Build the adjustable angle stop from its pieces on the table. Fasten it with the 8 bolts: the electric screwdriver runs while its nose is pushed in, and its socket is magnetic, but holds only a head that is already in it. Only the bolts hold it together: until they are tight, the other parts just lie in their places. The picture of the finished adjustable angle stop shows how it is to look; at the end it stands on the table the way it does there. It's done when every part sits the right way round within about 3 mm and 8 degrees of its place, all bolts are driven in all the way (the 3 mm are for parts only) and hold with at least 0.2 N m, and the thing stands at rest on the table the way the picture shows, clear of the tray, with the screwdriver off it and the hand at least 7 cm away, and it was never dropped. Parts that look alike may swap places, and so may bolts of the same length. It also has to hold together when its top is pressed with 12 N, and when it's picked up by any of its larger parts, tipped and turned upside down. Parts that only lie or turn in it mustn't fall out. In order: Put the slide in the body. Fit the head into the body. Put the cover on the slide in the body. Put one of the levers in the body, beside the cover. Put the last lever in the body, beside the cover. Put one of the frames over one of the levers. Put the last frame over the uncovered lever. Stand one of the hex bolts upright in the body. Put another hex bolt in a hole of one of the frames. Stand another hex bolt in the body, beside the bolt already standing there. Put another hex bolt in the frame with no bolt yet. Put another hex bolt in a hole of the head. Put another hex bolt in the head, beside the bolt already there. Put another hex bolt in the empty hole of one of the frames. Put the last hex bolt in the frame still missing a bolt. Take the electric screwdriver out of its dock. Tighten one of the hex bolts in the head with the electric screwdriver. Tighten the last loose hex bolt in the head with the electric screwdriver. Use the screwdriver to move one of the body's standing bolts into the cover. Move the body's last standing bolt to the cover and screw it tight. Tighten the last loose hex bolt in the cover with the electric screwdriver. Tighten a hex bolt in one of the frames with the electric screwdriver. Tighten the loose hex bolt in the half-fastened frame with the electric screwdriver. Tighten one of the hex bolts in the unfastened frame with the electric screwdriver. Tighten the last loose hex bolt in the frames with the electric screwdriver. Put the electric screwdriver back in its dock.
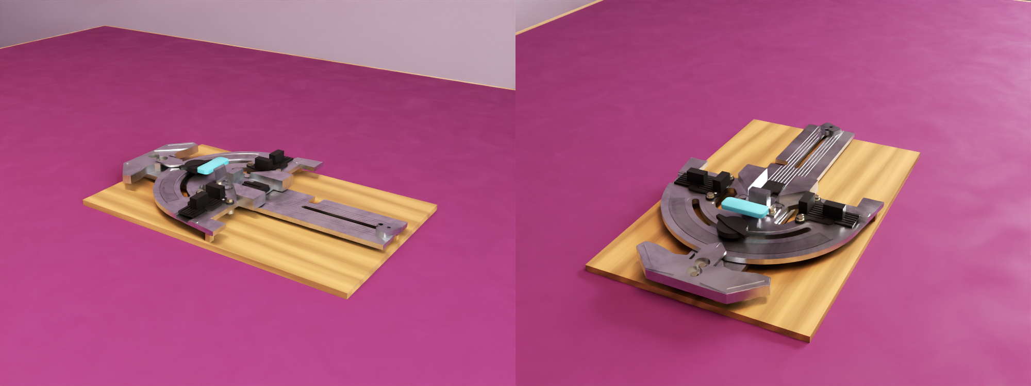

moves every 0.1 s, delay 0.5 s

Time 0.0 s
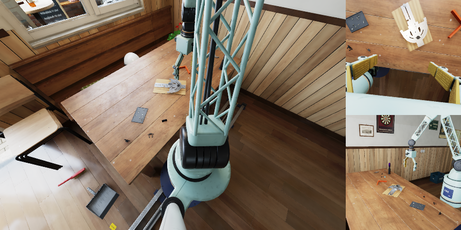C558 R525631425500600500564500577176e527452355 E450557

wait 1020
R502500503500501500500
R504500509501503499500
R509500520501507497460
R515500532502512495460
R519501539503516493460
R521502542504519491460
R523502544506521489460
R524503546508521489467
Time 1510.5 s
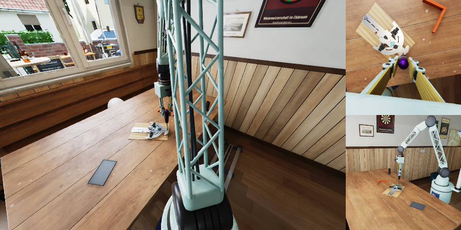C537 R491626424500600500583500555034e509455345 E444537

hold
hold
hold
hold
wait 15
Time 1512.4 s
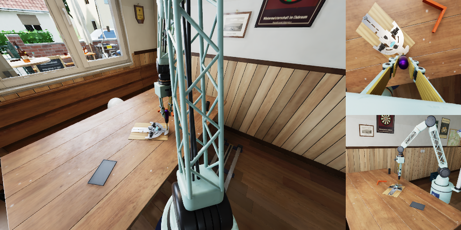C537 R491626424500600500584500555034e509455345 E444537

hold
hold
hold
hold
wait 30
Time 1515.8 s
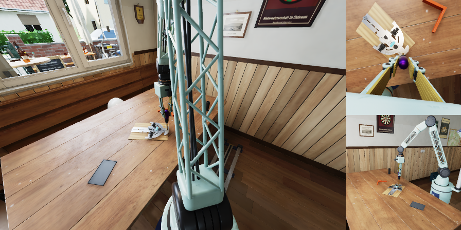C537 R491626424500600500584500555034e509455345 E444537

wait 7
R500502500
R500498500
R500492501
R500484501501500500500
R496479502
R490483504501500500500
R487495506
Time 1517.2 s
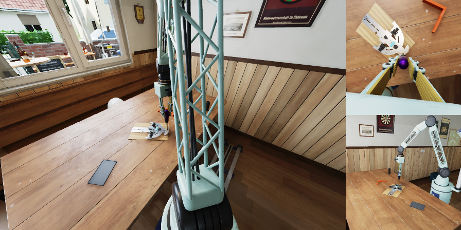C537 R491625424500600500584500555034e509455344 E444537

R490504504
R495507501499500501500
R499504500
hold
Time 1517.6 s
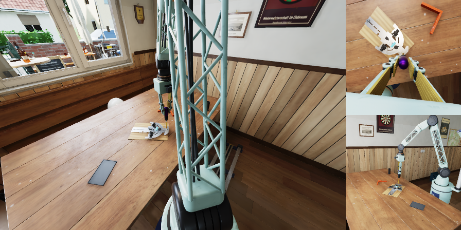C537 R489618425500600502584499555034e509453340 E444537

hold
hold
hold
hold
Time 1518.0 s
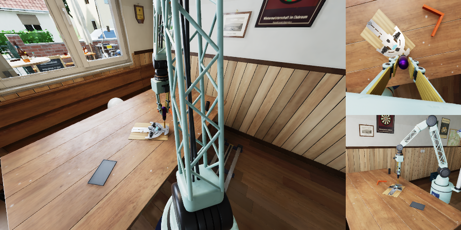C537 R486620426499600500584500555034e508454342 E444537

hold
hold
hold
hold
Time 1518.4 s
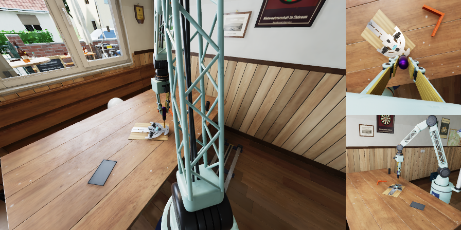C537 R487620426499600501584500555034e508454342 E444537

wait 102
R501500498
R503501496
R504503495
R504505496
R502504497500500499500
R501502498
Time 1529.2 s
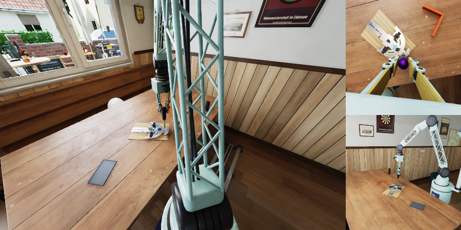C537 R487620426499600501584500555034e508454342 E444537

hold
R500499500
hold
hold
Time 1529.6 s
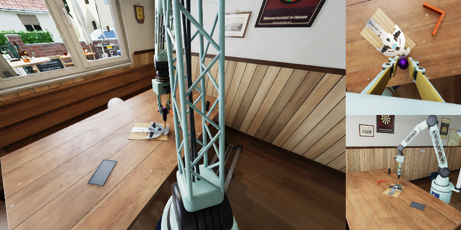C537 R488622424499600501584500555034e508454342 E444537

hold
hold
hold
hold
hold
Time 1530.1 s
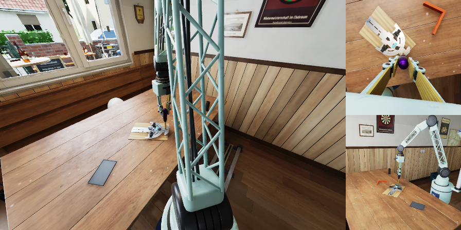C537 R488622424500600501584499555034e508454342 E444537

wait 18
R500501500
R500503500
R500505500
R500504500
R500506500
R499505500
R500505500
hold
hold
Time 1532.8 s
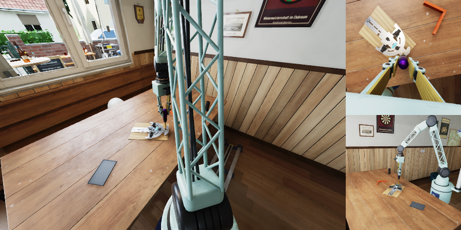C537 R488624424500600501584500555034e508455343 E444537

hold
hold
R500504500
hold
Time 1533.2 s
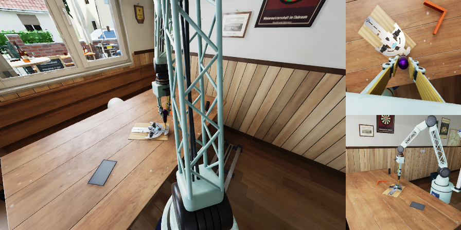C537 R488625424500600501584499555034e508455344 E444537

hold
hold
hold
hold
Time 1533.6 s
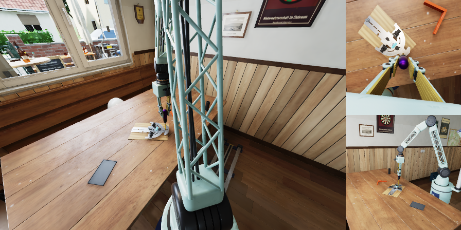C537 R488625424500600501584500555034e508455344 E444537

R500504500
hold
hold
hold
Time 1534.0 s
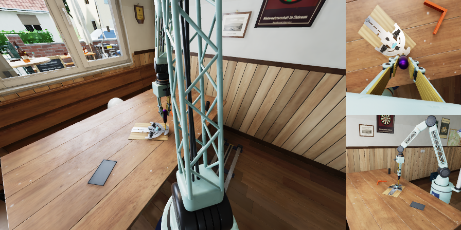C537 R488625424500600501584500555034e508455344 E444537

hold
R500504500
hold
hold
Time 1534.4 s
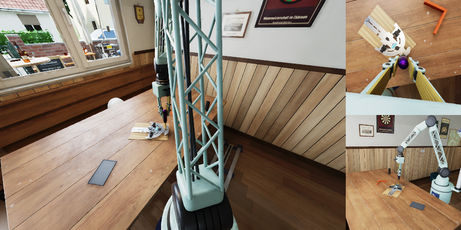C537 R488625424500600501584500555034e508455344 E444537

hold
R500504500
hold
hold
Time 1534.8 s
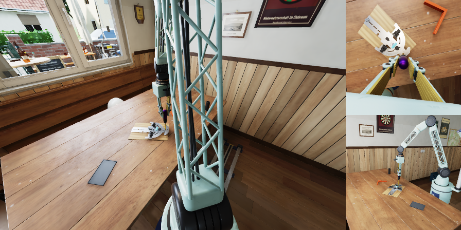C537 R488625424500600501584500555034e508455344 E444537

hold
R500504500
hold
hold
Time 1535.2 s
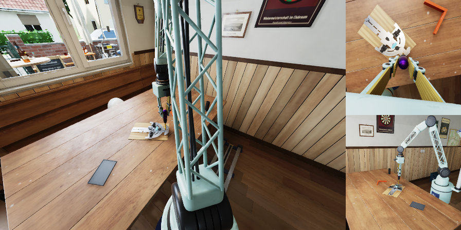C537 R488626424500600501584500555034e508455344 E444537

R500504500
hold
hold
R500504500
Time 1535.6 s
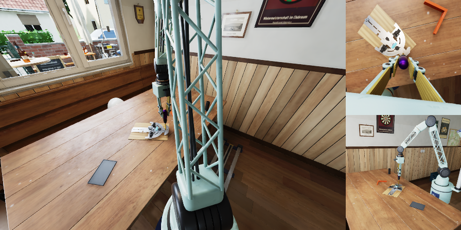C537 R488626424500600501584500555034e507455345 E444537

hold
hold
R500504500
hold
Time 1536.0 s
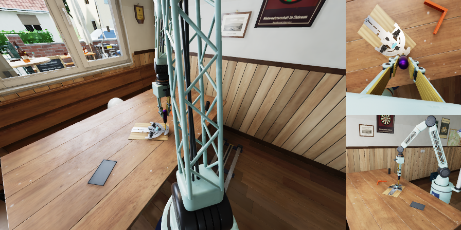C537 R488626424500600501584500555034e507455345 E444537

hold
hold
hold
hold
